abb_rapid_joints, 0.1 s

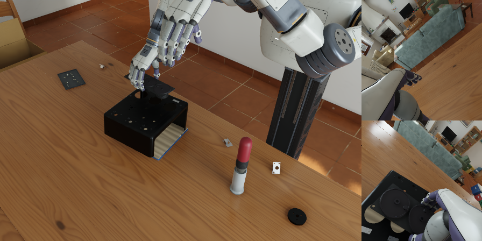R joints 35 87 -44 127 57 -55 47, 464 -361 962, 1 1 -100, 100 2 1, 58, tips 15 7 125, 20 81 125, 4 79 125, -13 83 122, -28 76 109. L joints 98 -5 -48 64 42 -110 49, 618 -57 1278, 0 0 -100, -100 0 0, 96, tips 15 12 123, 21 -106 124, 4 -106 125, -13 -107 122, -28 -104 102. Torso joints 708. Base. Camera 1074 361 1611, -55 -51 -66, -68 74 0
T_ROB_R: MoveAbsJ [35.2,87.4,-44.3,126.7,56.7,-55.4,47.2], vmax, fine, tool0;
T_ROB_R: g_MoveTo 57.7;
T_ROB_R: Set_thumb [14.7,7.0,124.6];
T_ROB_R: Set_index [20.3,80.8,125.4];
T_ROB_R: Set_middle [4.0,78.8,125.2];
T_ROB_R: Set_ring [-12.6,83.4,121.8];
T_ROB_R: Set_little [-27.8,76.4,109.3];
T_ROB_L: MoveAbsJ [98.3,-5.3,-48.2,63.8,41.6,-110.1,48.8], vmax, fine, tool0;
T_ROB_L: g_MoveTo 96.0;
T_ROB_L: Set_thumb [15.0,12.0,123.1];
T_ROB_L: Set_index [21.1,-105.6,124.2];
T_ROB_L: Set_middle [4.0,-106.2,125.3];
T_ROB_L: Set_ring [-12.6,-106.9,121.5];
T_ROB_L: Set_little [-28.1,-104.4,102.2];
Set_torso [707.7];
Set_base [0.0,0.0,0.0];

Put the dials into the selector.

T_ROB_R: MoveAbsJ [33.4,86.4,-45.7,127.7,54.8,-51.3,43.4], vmax, fine, tool0;
T_ROB_R: g_MoveTo 43.1;
T_ROB_R: Set_thumb [14.4,17.4,124.5];
T_ROB_R: Set_index [21.3,74.8,125.4];
T_ROB_R: Set_middle [4.1,75.8,124.4];
T_ROB_R: Set_ring [-12.6,82.6,121.8];
T_ROB_R: Set_little [-27.7,76.3,109.3];
T_ROB_L: MoveAbsJ [98.2,-5.2,-48.2,64.0,41.6,-110.2,48.9], vmax, fine, tool0;
